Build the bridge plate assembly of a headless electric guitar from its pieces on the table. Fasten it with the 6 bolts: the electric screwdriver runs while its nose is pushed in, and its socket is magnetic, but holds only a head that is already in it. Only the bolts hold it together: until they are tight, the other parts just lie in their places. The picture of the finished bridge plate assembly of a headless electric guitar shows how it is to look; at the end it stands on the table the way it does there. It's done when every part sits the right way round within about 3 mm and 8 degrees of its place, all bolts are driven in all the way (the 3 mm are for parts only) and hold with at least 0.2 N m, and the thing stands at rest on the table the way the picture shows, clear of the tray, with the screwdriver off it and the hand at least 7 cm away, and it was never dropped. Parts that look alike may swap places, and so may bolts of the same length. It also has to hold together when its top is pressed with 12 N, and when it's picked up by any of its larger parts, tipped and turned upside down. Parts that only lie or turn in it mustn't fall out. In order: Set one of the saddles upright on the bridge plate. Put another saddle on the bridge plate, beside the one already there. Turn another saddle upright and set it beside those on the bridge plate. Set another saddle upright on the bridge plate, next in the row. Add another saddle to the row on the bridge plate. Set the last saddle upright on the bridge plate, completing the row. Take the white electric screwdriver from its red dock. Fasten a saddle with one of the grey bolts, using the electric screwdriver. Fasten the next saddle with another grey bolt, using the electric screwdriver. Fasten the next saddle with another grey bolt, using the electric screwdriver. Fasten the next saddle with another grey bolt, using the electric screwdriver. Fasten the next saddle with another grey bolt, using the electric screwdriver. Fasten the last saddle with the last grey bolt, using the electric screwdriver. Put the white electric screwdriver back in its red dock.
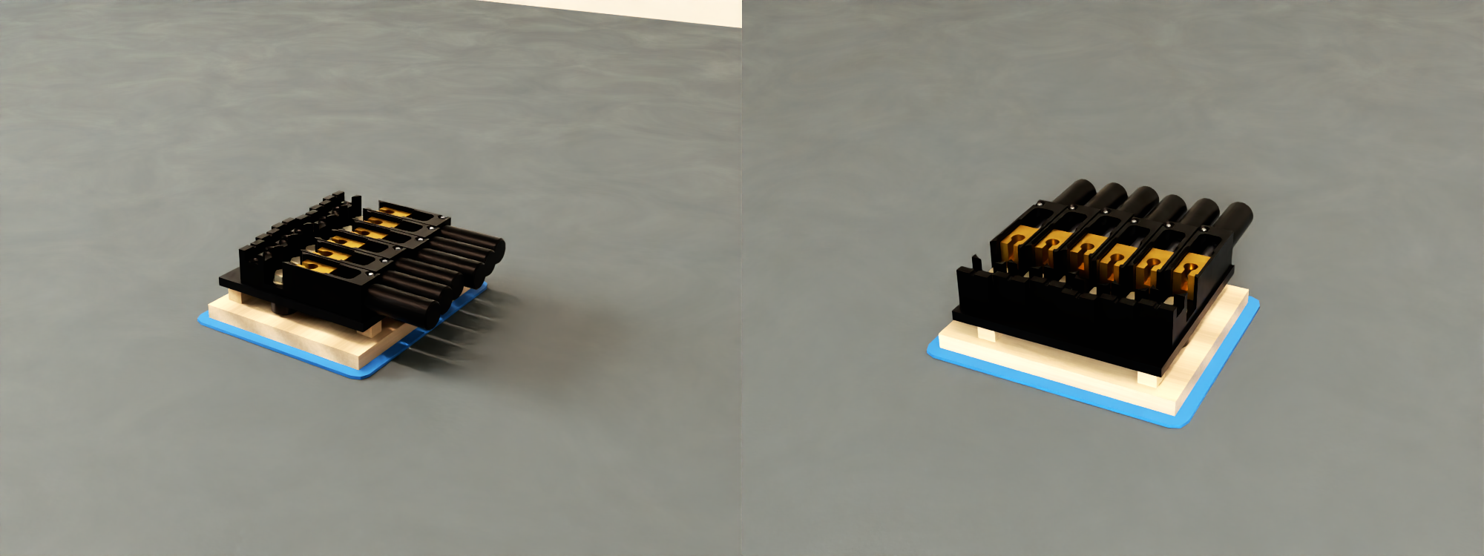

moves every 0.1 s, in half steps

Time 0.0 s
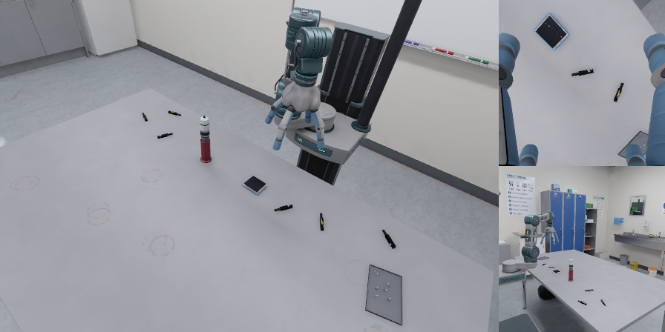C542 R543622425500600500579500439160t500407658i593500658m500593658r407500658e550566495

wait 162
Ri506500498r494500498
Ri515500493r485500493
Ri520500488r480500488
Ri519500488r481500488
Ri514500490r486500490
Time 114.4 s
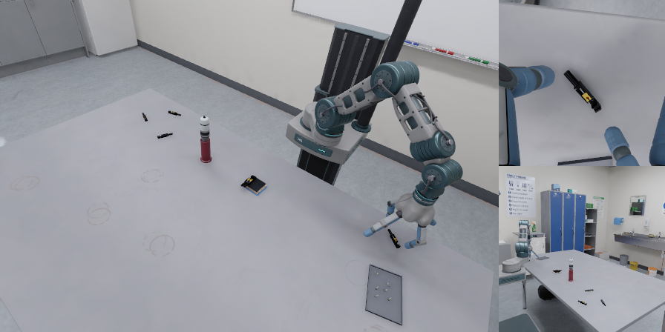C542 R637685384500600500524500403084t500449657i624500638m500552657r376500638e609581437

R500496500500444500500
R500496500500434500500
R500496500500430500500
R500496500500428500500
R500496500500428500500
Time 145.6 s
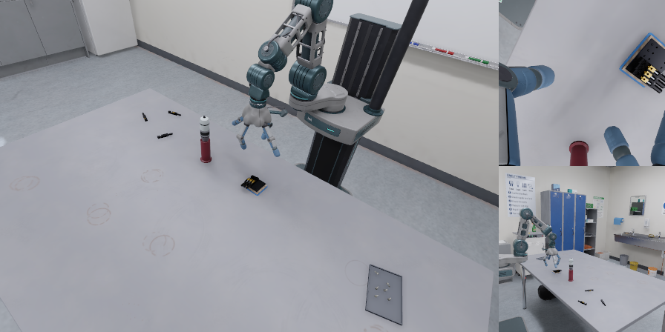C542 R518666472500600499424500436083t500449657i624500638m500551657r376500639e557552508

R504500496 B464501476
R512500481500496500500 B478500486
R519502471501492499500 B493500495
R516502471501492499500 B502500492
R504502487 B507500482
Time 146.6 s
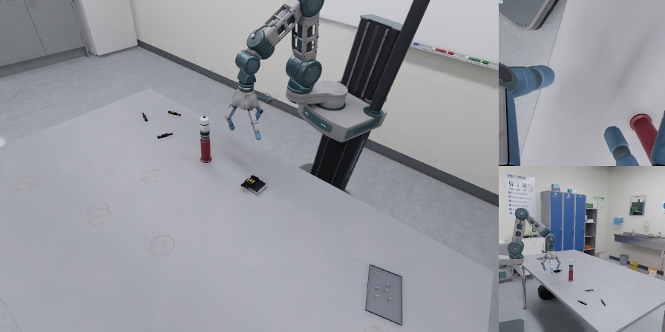C542 R504665499500600499410500456083t500449657i624500638m500551657r376500639e551552524

R488500525500506500500 B524499433
R494500521500506500500 B526498427
R494500521 B527498423
R497500519500504500500 B528498423
B528498424
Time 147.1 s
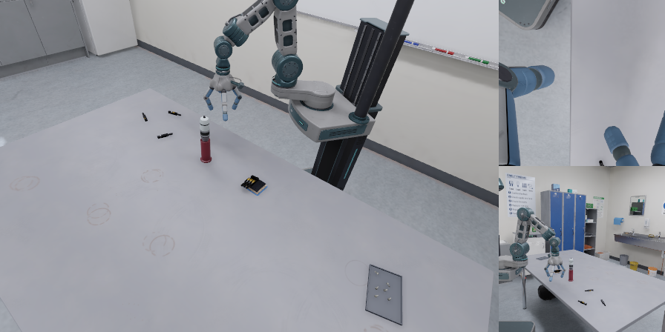C542 R482666528500600499401500484083t500449657i624500638m500551657r376500639e533552540

R500500503 B527498424
R500500500 B526498427
R500500497 B525498431
R498500487500498500500 B523498437
R498500482500494500500 B520499444
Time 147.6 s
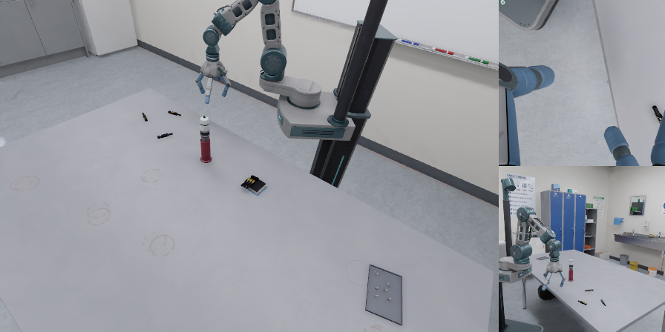C542 R467666564500600499401500515083t500449657i624500638m500551657r376500639e521552557

R498498476500494500500 B518499453
R496498472500494500500 B515499461
R492500471500492500500 B511499469
R492500468500492500500 B507499480
R491498465501492501500 B504500490
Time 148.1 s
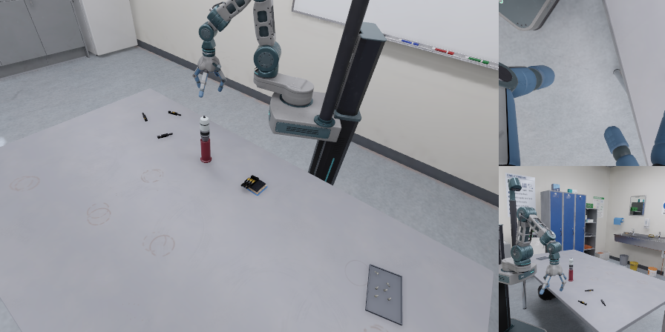C542 R462666574500600499403500523083t500449657i624500638m500551657r376500639e515552564

R491500462500490500500 B502500502
R491500456500488500500 B505500515
R490500452500488500500 B509500530
R488500445500488500500 B514500544
R492500447500488500500 B518501555
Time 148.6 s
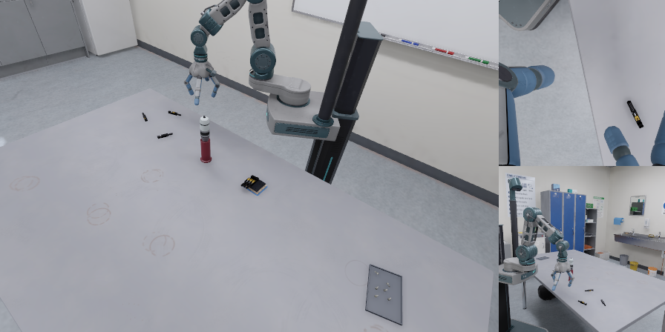C542 R454665553500600499400500505083t500449657i624500638m500551657r376500639e508552554

R497500451500488500500 B521501564
R500500459500490500500 B522501569
R502500472500494500500 B523501572
R503500481500496500500 B524501572
B523501569
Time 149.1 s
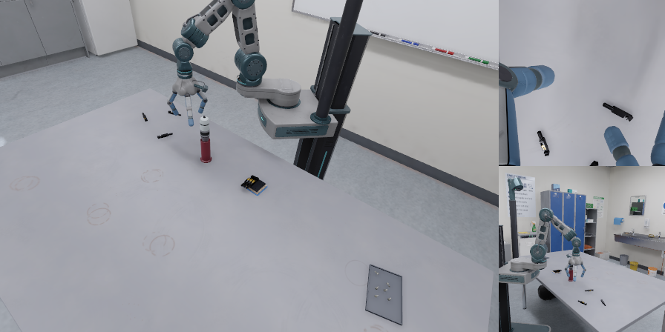C542 R445666511500600500404500472083t500449657i624500638m500551657r376500639e495552530

R500500503 B520501562
R496498516500504500500 B516501552
R491498527500508500500 B513501540
R486500539499510501500 B509500525
R484500547499512501500 B504500510
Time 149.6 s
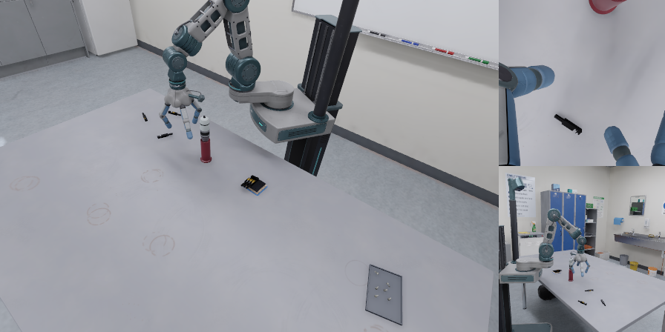C542 R442666492500600500409500459083t500449657i624500638m500551657r376500639e490552518

R484498550500512500500
R486498542500510500500
R490502526500506500500
R496502513
R499500504
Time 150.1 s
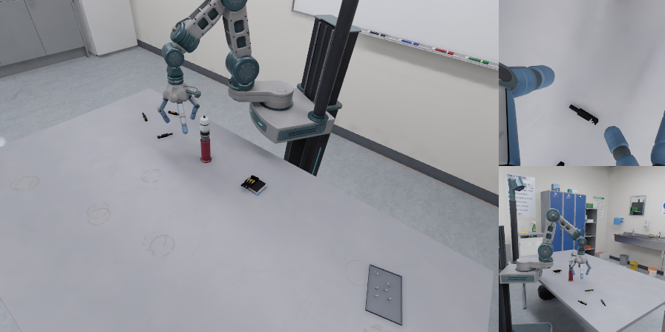C542 R439666501500600499406500465083t500449657i624500638m500551657r376500639e488552522

hold
hold
hold
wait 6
R490500507500496500500
R475498518500492500500
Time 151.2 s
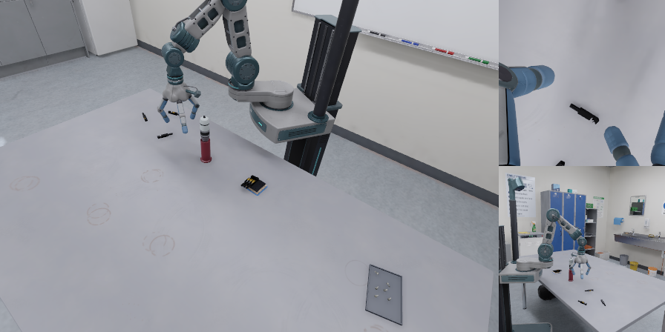C542 R439666501500600499406500465083t500449657i624500638m500551657r376500639e488552522

R461510524500488500500
R454530529500484500500
R456550527500486500500
R463562523500488500500
R472560518499490501500
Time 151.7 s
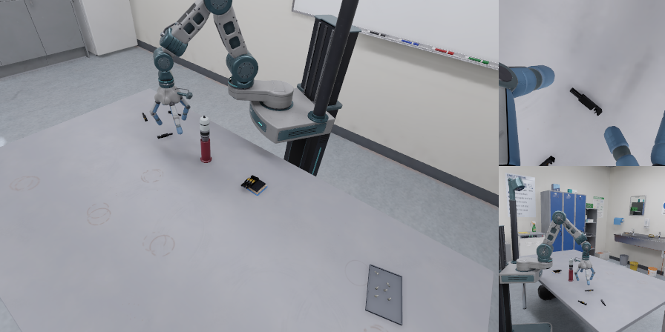C542 R428675508501600499412501453083t500449657i624500638m500551657r376500639e474557523

R479550514500494503500
R489530509500496503500
R494512503
hold
R500500500
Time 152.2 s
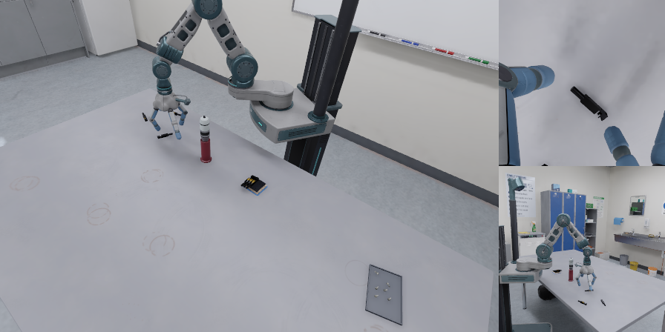C542 R425682510500600499413499450083t500449657i624500638m500551657r376500639e468560523

hold
hold
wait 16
R507508504
R518520513500502500500
R523532519
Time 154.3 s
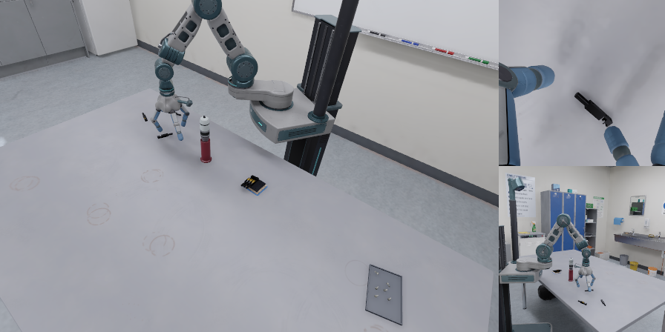C542 R426684511500600499413499450083t500449657i624500638m500551657r376500639e467561523

R525538517500502500500
R519534512
R509522505
R503510500
R503504494
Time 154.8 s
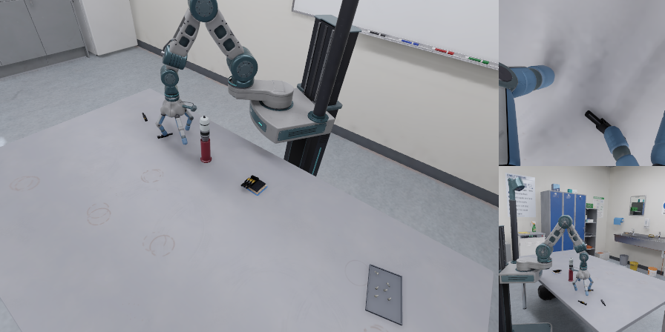C542 R430691514500600499413499451083t500449657i624500638m500551657r376500639e464563523

R505506491501500499500
R508506488
R509508487m500501501
R509508484
R509504487m500501501
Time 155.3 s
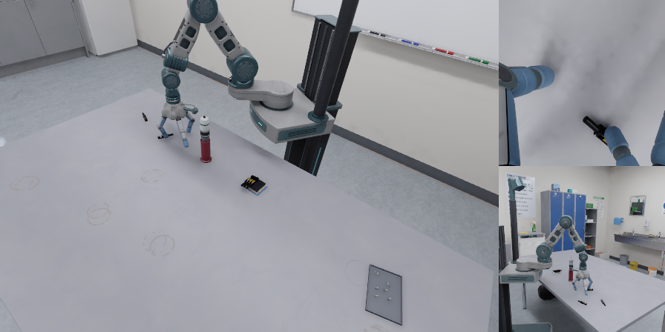C542 R432692510500600499413500451084t500449657i624500638m500552657r376500639e464563521

R507496487
R502484491
R494472495
R474470495
R450476492
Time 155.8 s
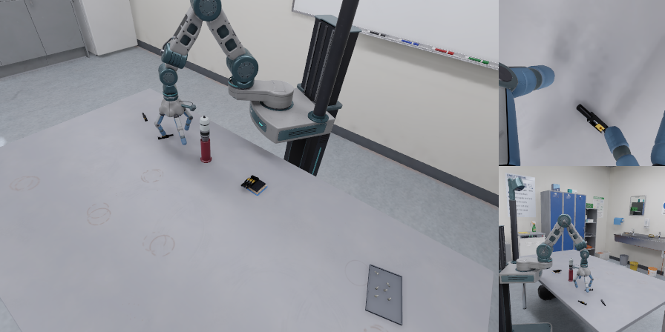C542 R430687509500600499413500451084t500448657i624500638m500552658r376500639e467561520

R440484491
R444488492
R463492496
R484498496
hold
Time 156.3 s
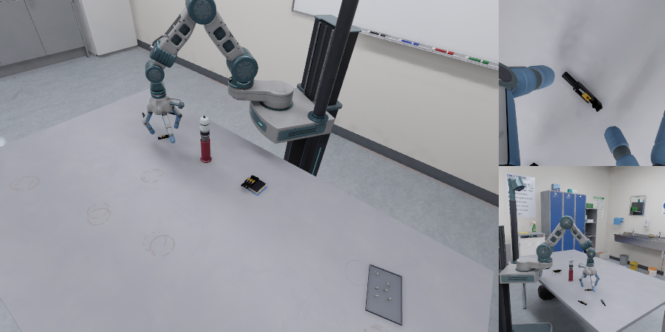C542 R419685507501600500413500451084t500448657i624500638m500552658r376500639e463564520

R500500500
hold
hold
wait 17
R500512500499504501500
R500528500499510501500
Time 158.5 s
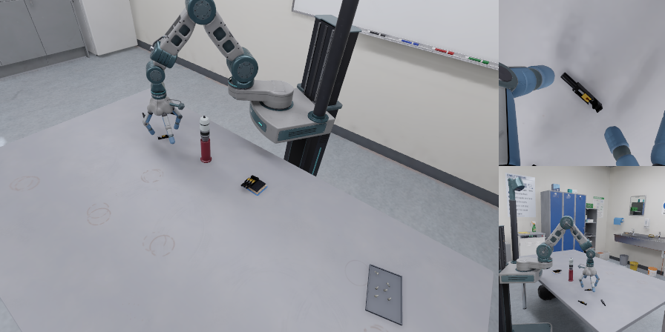C542 R419687507500600499412499453084t500448657i624500638m500552658r376500639e462564520

R500536500
R500534500500504500500
R500524500
R500516500
R500508500
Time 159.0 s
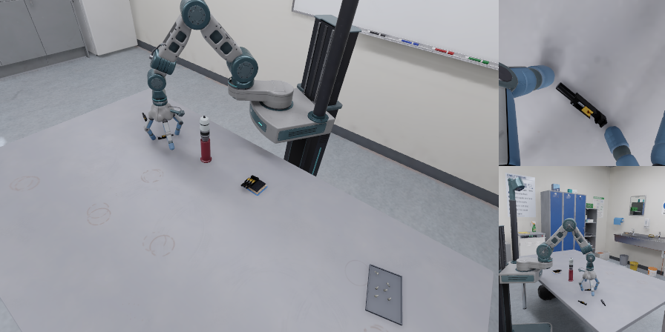C542 R419693507500600499410499456084t500449657i624500638m500552658r376500639e458568518

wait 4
Rm500499500
hold
hold
Rt500508500m500491500
Rt500512500m500488500
Rt500512500m500488500
Rt500502500i499500501m500495499
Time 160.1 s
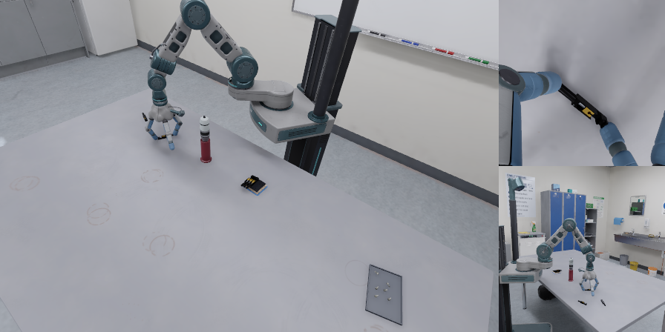C542 R419693507500600499410499456067t500458658i624500638m500544658r376500639e458568518

Rt500500499i496500504m500496499r502500502
Ri495500505r503500503
Rt500503500i494500505m500495499r504500503
Rt500504500i498500502r503500503
R500498500i499500501r503500502
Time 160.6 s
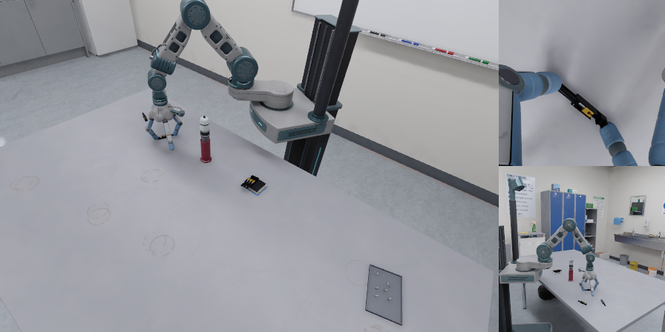C542 R419693507500600499410499456066t500458657i618500643m500543658r380500642e458568518

R499496499i498500501m500495499r504500503
R500494500i499500500
R500490500i499500501r504500503
R500486500i497500502
R500480500
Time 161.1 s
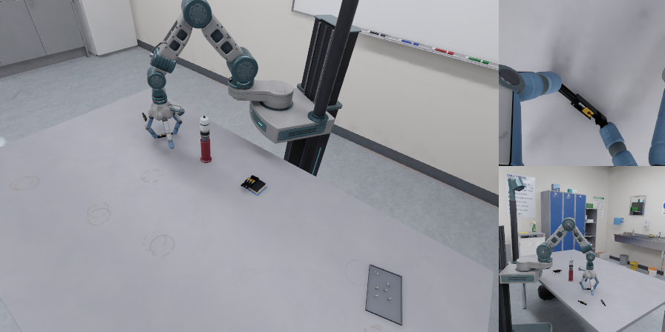C542 R419691507500600499410499456066t500458657i616500645m500543658r385500646e459567519

R500478500i498500501
R500476500501500499500i499500500
R500480500
R500488500
hold
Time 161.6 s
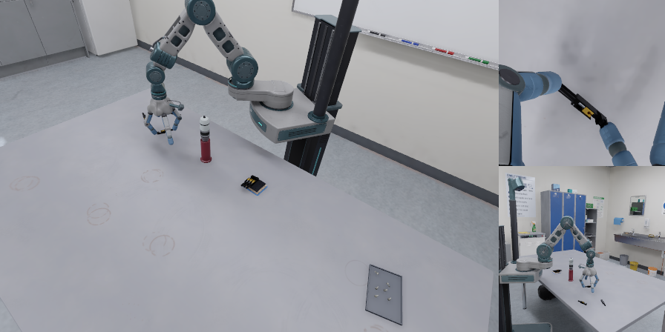C542 R419686507500600500410500456066t500458657i614500646m500543658r386500646e462565519

hold
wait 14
R500500492500496500500
R502498480500490500500
R502498456500478500500
R501498433500466500500
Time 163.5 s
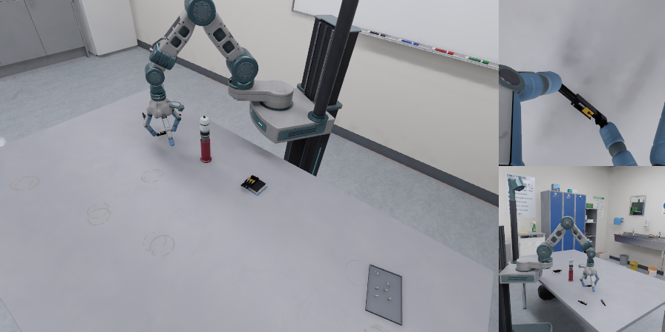C542 R419686502500600499414500449066t500458657i614500646m500543658r386500646e462565517

R504498416500458500500
R505496409500452500500
R506496408500450500500
R506496405500450500500
R510496403499448499500
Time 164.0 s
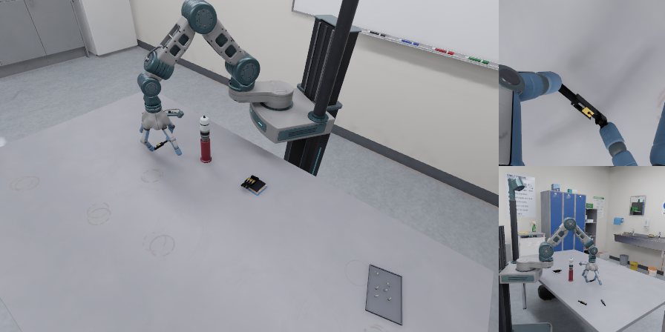C542 R420685481500600500440500420066t500458657i614500646m500543658r386500646e463568503

R513496403497446500500
R516496406499444501500
R519496406500444500500
R526496407500442500500
R530496408499438501500
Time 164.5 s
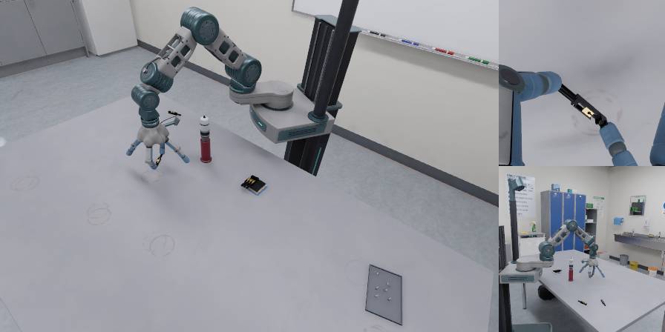C542 R425684455501600500488500401066t500458657i614500646m500543658r386500646e466572489

R536494411499434501500
R543496415500432500500
R549496420500430500500
R556496424499426501500
R567494434499424501500
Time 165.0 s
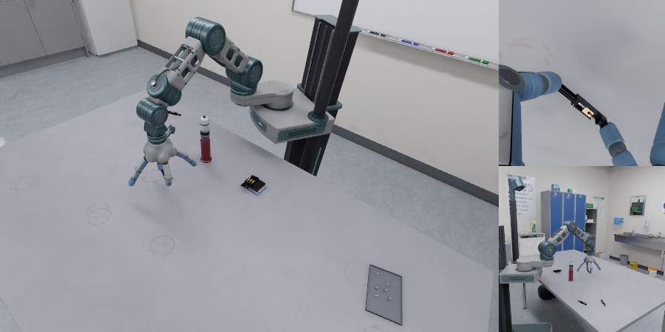C542 R438683431501600500556500417066t500458657i614500646m500543658r386500646e473575477

R578496444500424500500
R585498461500426500500
R589498474500428500500
R593498488500434500500
R595498500500438500500
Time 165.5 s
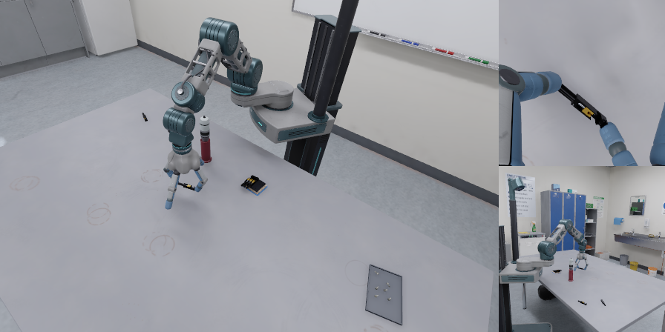C542 R461682421500600500596500471066t500458657i614500646m500543658r386500646e484572472

R594500513501444499500
R593498520501448499500
R593500520499448499500
R594500522499448499500
R593498523501450499500
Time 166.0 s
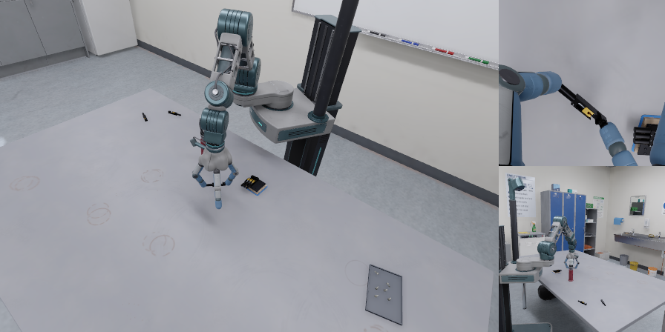C542 R486682426500600499598500522066t500458657i614500646m500543658r386500646e496566476

R590498523503452500500
R591500522500450500500
R593500523500450500500
R590500523501452499500
R587502520501454499500
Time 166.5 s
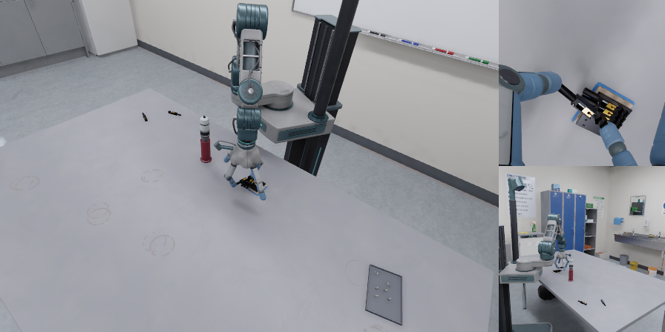C542 R511682432500600500577500563066t500458657i614500646m500543658r386500646e508562478

R563508514500466500500
R533514509500482500500
R510514504501494499500
hold
hold
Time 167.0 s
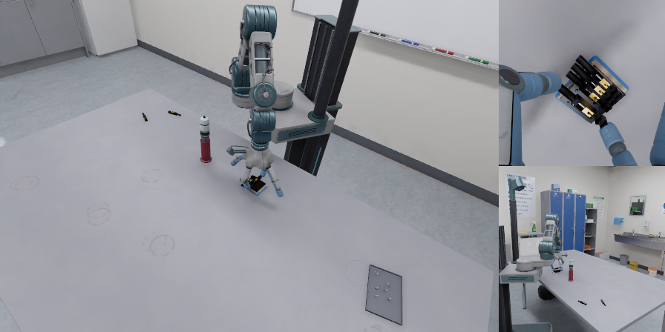C542 R520685434500600501566499575066t500458657i614500646m500543658r386500646e512562477

hold
hold
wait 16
R500502500
R501508499
R500512497
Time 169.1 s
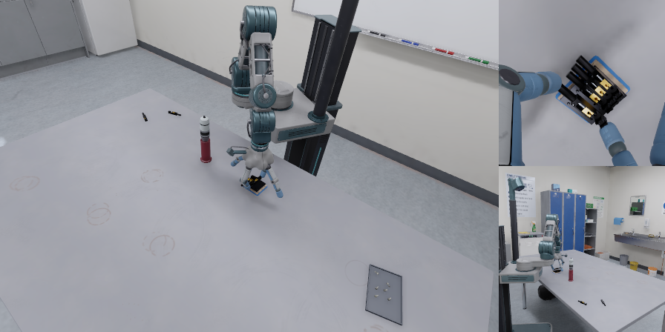C542 R520686434500600501566499575066t500458657i614500646m500543658r386500646e512563476

R500512497
R499512499
R499510501e497510500
R497508503
R497506503
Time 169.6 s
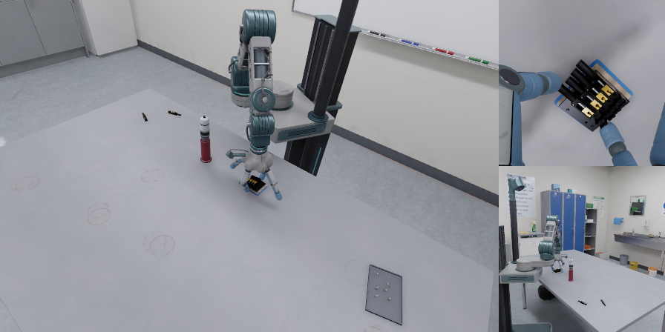C542 R519689434500600501566499575066t500458657i614500646m500543658r386500646e512565475

R500504500
R500504500
R500502503
R501502501
R501502501
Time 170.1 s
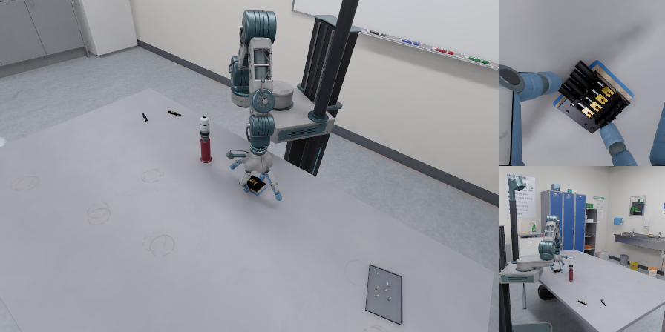C542 R519690434500600501566499575066t500458657i614500646m500543658r386500646e512565474

hold
R499502501
R500502500
hold
hold
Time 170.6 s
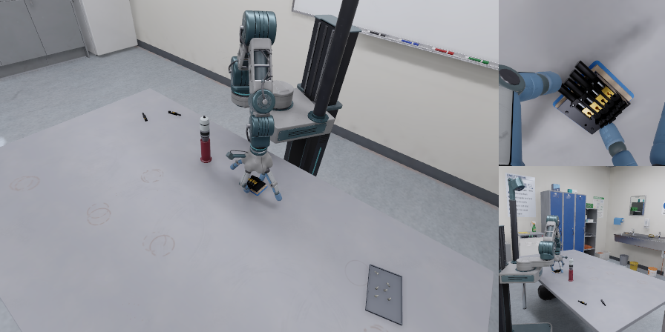C542 R519690434500600501566499575066t500458657i614500646m500543658r386500646e512565474

R500502500
hold
hold
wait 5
Rt500502499m500496499
Rt500501500m500499500
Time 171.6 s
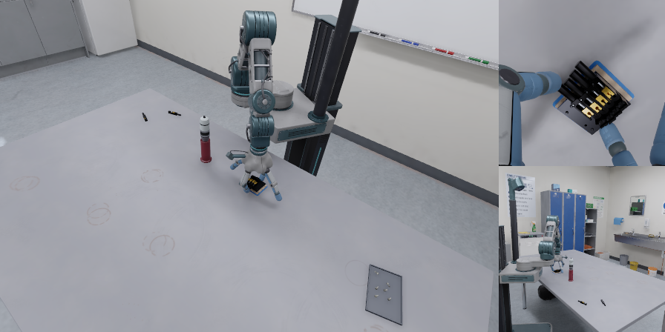C542 R519690434500600501566499575066t500458657i614500646m500543658r386500646e512565474

Rt500499500m500501500
Rt500497500m500503500
Rt500495500m500505500
Rt500492500i505500497m500508500r496500497
Ri507500495m500506500r493500494
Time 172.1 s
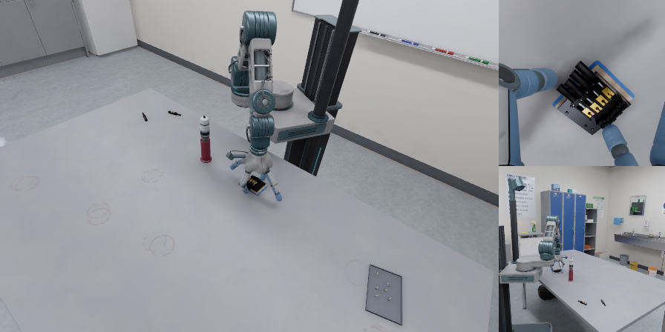C542 R519690434500600501566499575080t500451657i616500644m500549658r384500645e512566474

Ri508500494r492500494
R500498500r494500495
R500482500i504500497r496500497
R500464500
R500456500r499500499
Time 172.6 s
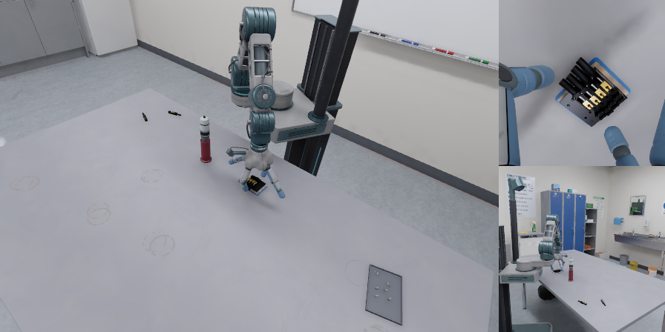C542 R519686434500600500566499575084t500448657i623500639m500551658r377500639e512564477

R500458500
R500472500
hold
hold
hold
hold
